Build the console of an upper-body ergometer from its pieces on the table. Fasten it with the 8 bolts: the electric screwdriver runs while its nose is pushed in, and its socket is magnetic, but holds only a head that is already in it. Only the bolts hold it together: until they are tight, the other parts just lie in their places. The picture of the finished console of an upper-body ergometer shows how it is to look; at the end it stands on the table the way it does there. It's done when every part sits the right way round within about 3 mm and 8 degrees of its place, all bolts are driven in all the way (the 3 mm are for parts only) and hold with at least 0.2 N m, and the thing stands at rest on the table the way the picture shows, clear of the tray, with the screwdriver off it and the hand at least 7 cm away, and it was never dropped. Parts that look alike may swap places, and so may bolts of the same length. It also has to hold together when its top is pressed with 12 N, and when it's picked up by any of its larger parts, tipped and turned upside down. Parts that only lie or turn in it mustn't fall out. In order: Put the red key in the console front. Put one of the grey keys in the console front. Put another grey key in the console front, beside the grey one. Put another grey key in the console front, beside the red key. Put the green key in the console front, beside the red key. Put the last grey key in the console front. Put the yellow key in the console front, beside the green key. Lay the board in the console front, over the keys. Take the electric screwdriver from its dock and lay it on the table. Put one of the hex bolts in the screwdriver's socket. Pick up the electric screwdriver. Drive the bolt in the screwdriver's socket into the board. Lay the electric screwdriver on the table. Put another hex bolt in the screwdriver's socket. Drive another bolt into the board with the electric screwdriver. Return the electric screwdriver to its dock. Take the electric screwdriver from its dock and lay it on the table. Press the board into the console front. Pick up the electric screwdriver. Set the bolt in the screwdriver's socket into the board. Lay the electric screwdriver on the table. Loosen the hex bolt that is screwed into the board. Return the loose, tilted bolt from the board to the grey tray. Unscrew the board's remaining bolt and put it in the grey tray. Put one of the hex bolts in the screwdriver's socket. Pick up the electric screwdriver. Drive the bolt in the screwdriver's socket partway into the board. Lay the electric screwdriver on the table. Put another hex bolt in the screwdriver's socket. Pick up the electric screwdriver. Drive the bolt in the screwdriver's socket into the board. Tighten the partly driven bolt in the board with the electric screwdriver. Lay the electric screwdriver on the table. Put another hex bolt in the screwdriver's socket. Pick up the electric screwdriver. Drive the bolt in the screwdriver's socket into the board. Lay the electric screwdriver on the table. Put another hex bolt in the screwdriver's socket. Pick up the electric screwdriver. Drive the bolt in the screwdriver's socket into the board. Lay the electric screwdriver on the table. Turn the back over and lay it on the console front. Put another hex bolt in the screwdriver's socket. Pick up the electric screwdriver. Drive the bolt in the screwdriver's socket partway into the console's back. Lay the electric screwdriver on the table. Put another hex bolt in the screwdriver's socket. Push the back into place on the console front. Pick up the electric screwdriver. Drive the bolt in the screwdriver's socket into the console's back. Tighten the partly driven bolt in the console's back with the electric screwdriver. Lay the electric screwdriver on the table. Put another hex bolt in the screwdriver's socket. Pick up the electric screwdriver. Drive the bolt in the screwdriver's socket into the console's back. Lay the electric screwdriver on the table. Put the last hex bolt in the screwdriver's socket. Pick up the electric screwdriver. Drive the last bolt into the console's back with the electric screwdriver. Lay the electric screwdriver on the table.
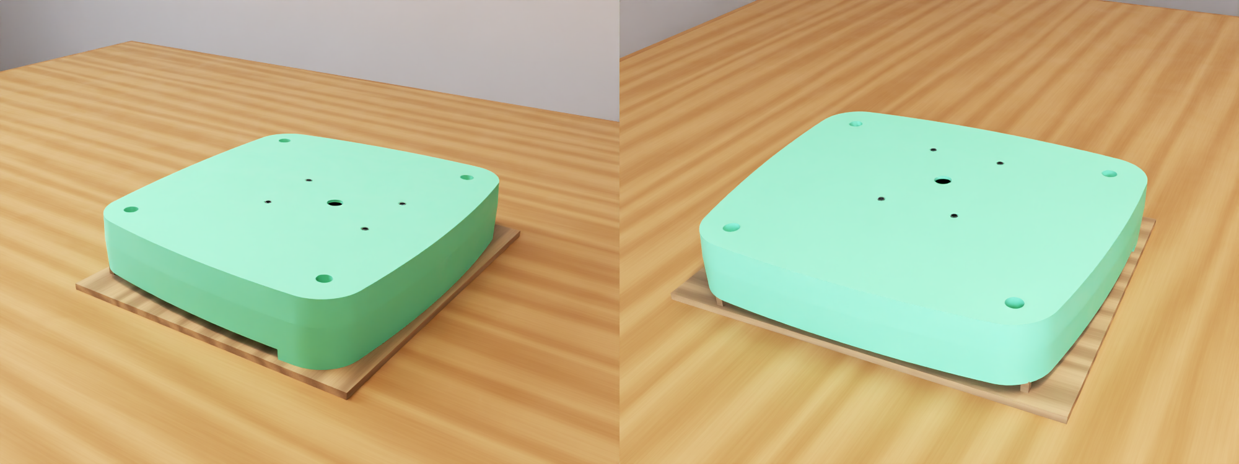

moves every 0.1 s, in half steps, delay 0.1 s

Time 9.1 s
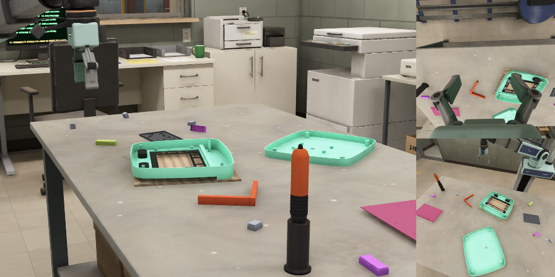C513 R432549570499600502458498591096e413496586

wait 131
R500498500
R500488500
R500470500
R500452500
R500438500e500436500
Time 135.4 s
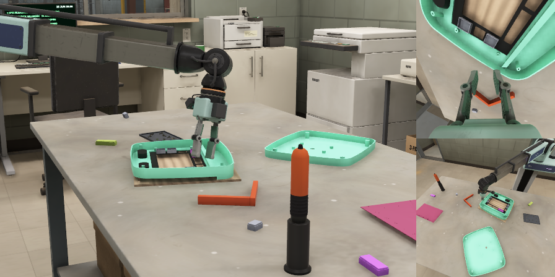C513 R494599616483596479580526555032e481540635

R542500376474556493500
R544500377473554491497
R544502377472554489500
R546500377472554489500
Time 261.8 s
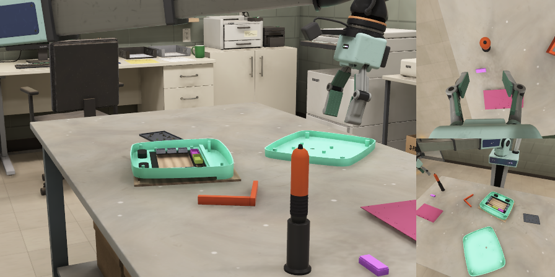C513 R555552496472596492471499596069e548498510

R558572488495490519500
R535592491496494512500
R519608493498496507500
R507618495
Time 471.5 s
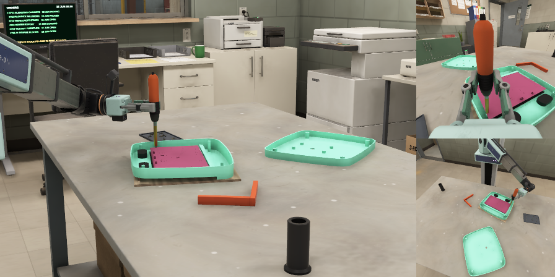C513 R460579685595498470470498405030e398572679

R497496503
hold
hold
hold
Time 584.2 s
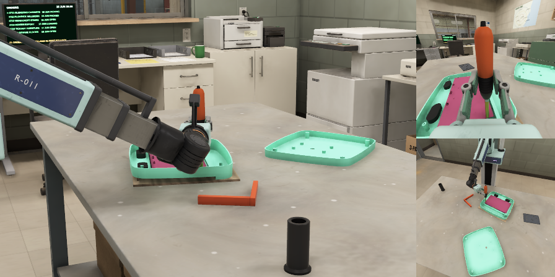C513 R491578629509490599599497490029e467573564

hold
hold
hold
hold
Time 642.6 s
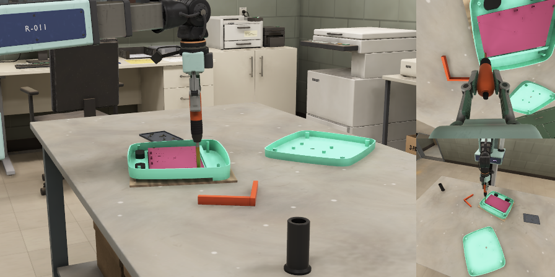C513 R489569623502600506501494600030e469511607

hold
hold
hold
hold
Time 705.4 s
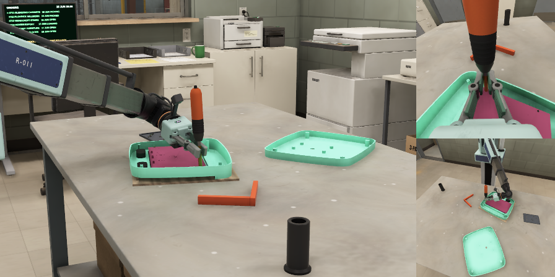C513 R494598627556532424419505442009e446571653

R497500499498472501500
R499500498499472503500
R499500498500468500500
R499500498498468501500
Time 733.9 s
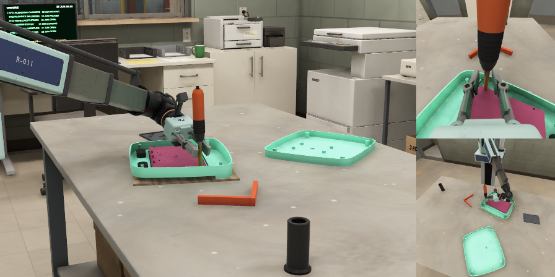C513 R494599628550535421416497446026e450570655

hold
hold
hold
hold
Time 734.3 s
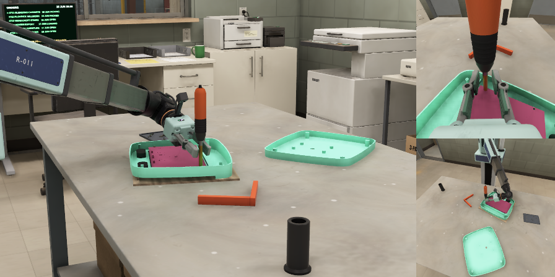C513 R494599628550535421416497446026e450570655

hold
hold
hold
hold
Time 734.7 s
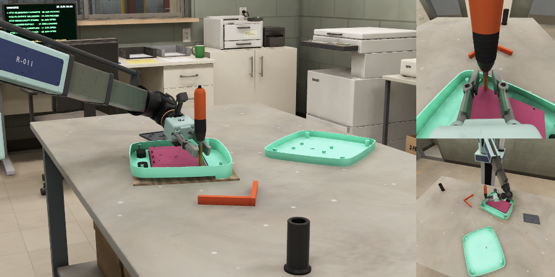C513 R494599628550535421416497446026e450570655

hold
hold
hold
hold
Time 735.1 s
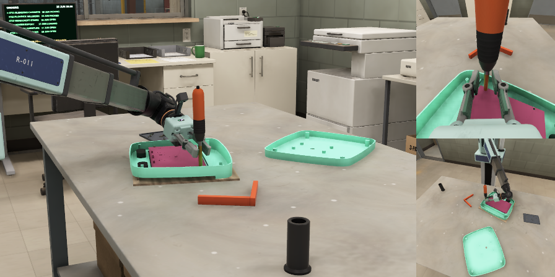C513 R494599628550535421416497446026e450570655

hold
hold
hold
hold
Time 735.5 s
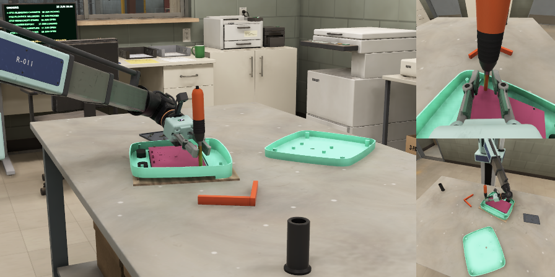C513 R494599628550535421416497446026e450570655

hold
hold
hold
hold
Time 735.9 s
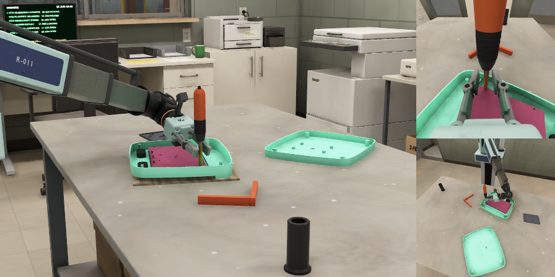C513 R494599628550535421416497446026e450570655

hold
hold
hold
hold
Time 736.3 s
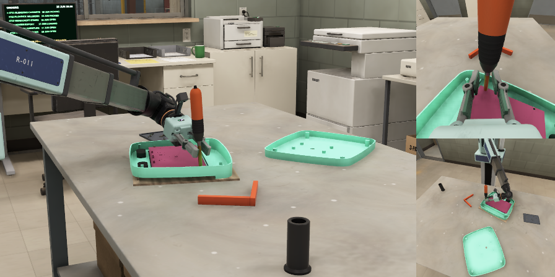C513 R494599628550535421416497446026e450570655

hold
hold
hold
hold
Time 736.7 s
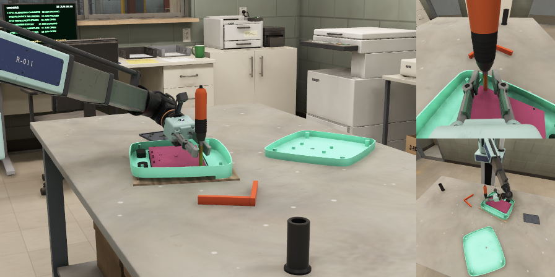C513 R494599628550535421416497446026e450570655

hold
hold
hold
hold
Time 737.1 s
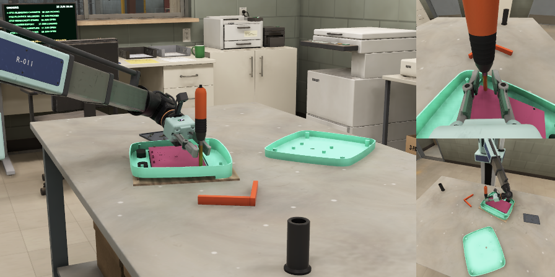C513 R494599628550535421416497446026e450570655

hold
hold
R500500500500500500503
R499500498502510499500
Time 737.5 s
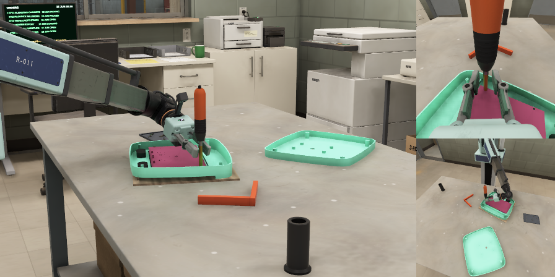C513 R494599628550535421416497446026e450570655

R500500496507524495474
R500500496506528493500
R501500497505520496500
hold
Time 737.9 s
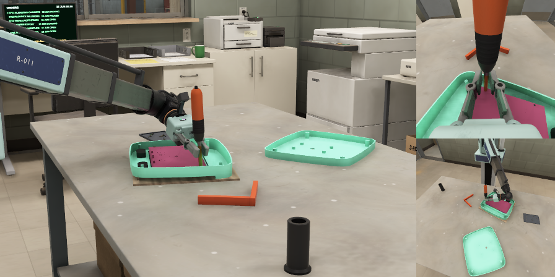C513 R494599627543536417411500454009e454570657

hold
R498500501500492500500
R500500500499480498500
R497500499499466496500
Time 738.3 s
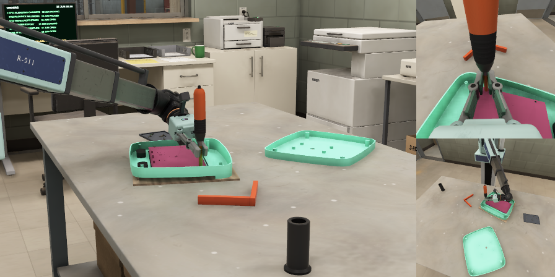C513 R494599627540536416410501457009e455569658

R499500498499456496500
R499500498499448496500
R499500498499442496500
R500500500499438496500
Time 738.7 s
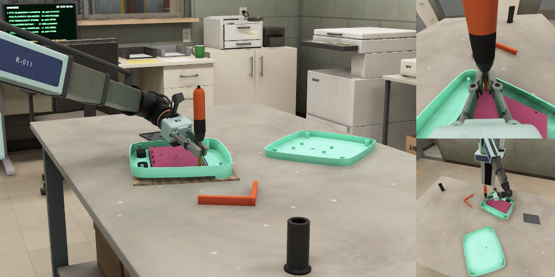C513 R494598628560535428422503437009e445569651

R502500499498434494500
R502500499500430494500
R502500499499428492500
R500502500500428494500
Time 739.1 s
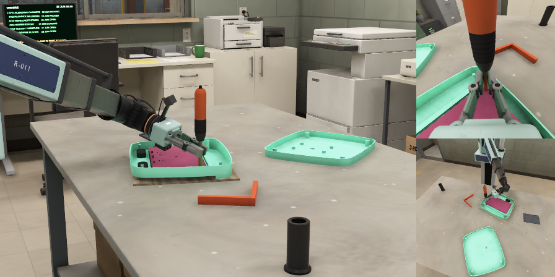C513 R495598628584533456452505412008e432569634

R500502500500428494500
R500502500500430494500
R498500501500434494500
R498500501498438494500
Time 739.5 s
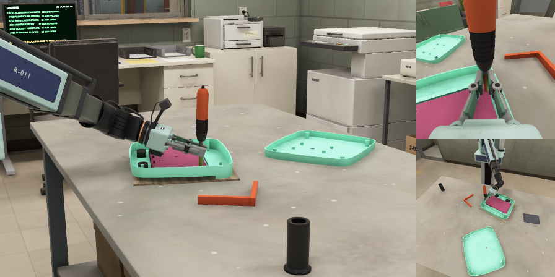C513 R495598629596529496494507400009e425570613

R498500501500442496500
R497500499500450496500
R497500497500456496500
R497500497499470498500
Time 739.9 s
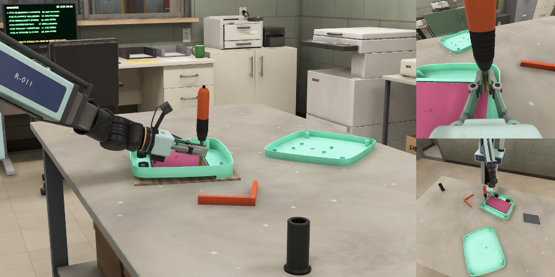C513 R495598630592526530529506405009e426570596

hold
R497500499500494500500
R497498499
hold
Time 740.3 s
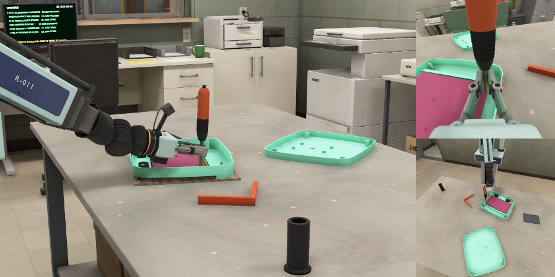C513 R494598631587525542542505409009e428570590

hold
hold
hold
hold
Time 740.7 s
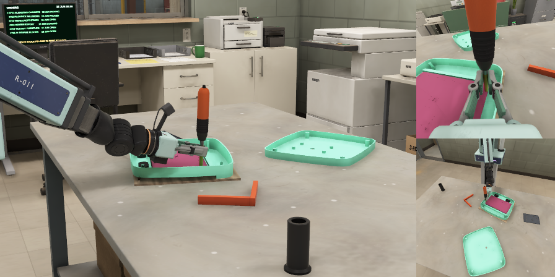C513 R494598631587526542542505410009e428570590

R499500498502500499515
hold
hold
hold
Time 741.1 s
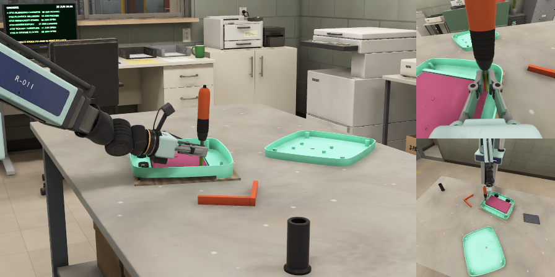C513 R494598630587525542542505410016e428570590

R501498502500504500500
R501496502500518500500
R501496504501536502500
R501498504501556504500
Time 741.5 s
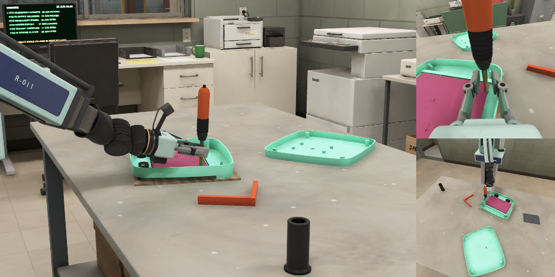C513 R494598630588525541541506409024e428570591

R501502502500568506500
R500502500500578506500
R500502500499584509500
R500502500499590509500
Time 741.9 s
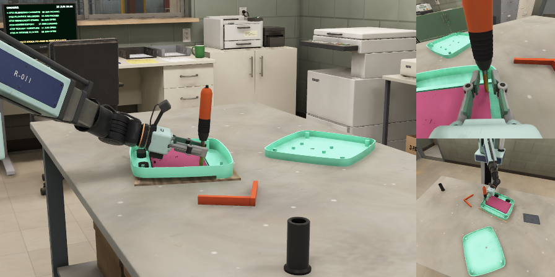C513 R495598630596528506504507400024e425570608

R500502500499592509500
R500500500501594508500
R500498500500592506500
R500498500500586506500
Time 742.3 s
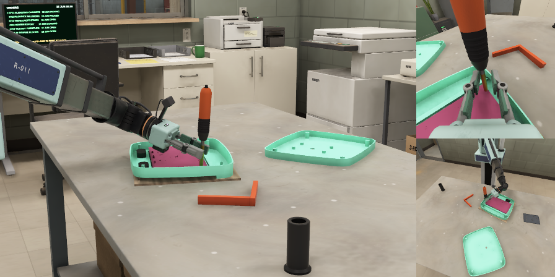C513 R495599628584533457453505412024e432570634

R500498500500580506500
R502498499500570504500
R503498501499558503500
R502500499499536503500
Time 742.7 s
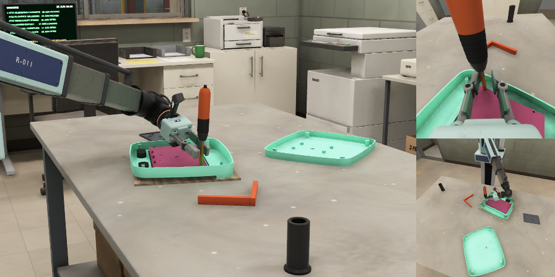C513 R494599627553536423417502444024e448569653

R502500499
R500498500500506500500
R500498500
hold
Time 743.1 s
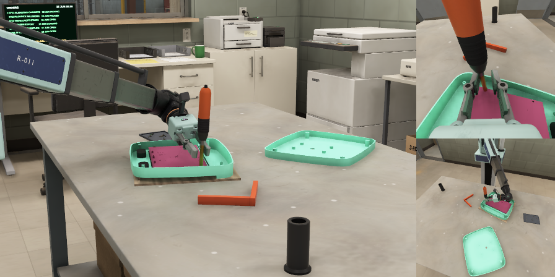C513 R494599627540536416409501458024e455569658

hold
hold
hold
hold
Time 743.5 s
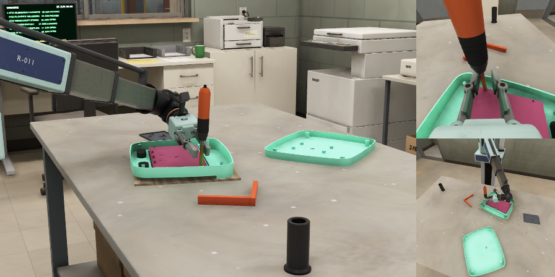C513 R494598627540536416409501458024e455569658

hold
hold
hold
hold
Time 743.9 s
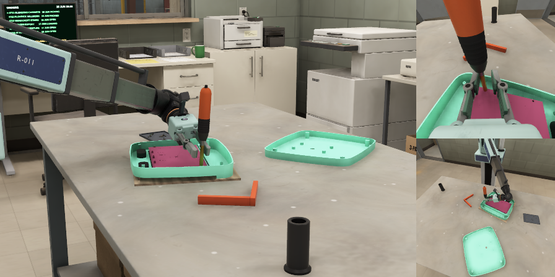C513 R494598627540536416409501458024e455569658

hold
hold
hold
hold
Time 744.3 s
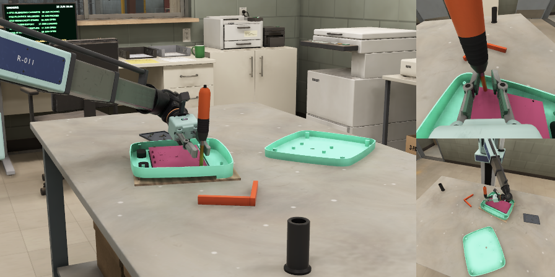C513 R494598627540536416409501458024e455569658

hold
hold
hold
hold
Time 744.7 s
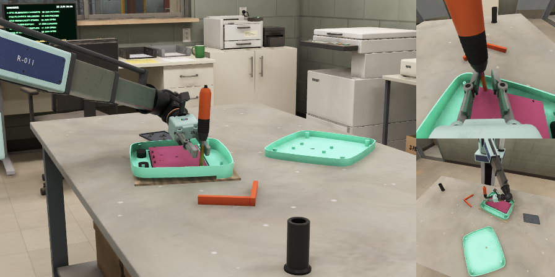C513 R494598627540536416409501458024e455569658

hold
hold
hold
hold
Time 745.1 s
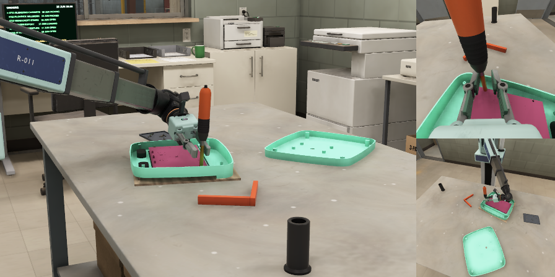C513 R494598627540536416409501458024e455569658

hold
hold
hold
hold
